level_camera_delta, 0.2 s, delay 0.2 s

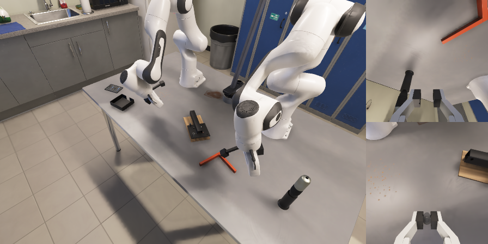R -136 730 953, 56 77 32, 49 1 -87, 11. L 281 651 460, 26 96 0, 2 0 100, 19. Camera 841, 1 69 72, 100 -2 0

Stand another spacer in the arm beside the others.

R594502458499497500489 L500500500500500500500
